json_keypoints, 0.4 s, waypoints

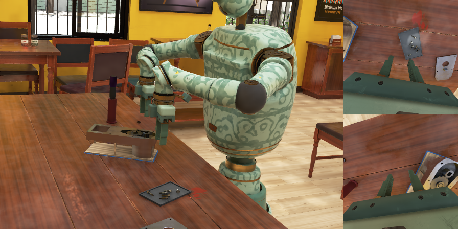R 351 -231 889, 0 0 -100, 0 100 0, 43. L 459 193 933, 0 0 -100, 12 99 0, 40. Base. Camera 1017 1432 1423, -41 -87 -29, -91 41 8
{"right": {"points": [350.7, -231.4, 1009.4, 351.2, -262.5, 889.3, 351.4, -199.3, 889.5]}, "left": {"points": [459.2, 192.6, 1053.0, 462.3, 222.3, 933.0, 455.2, 162.7, 933.0]}, "base": [0.0, 0.0, 0.000]}

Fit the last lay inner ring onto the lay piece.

{"right": {"points": [303.8, -385.3, 964.7, 303.9, -417.1, 844.7, 304.2, -353.9, 844.7]}, "left": {"points": [459.3, 192.5, 1053.0, 462.4, 222.4, 933.0, 455.3, 162.7, 933.0]}}
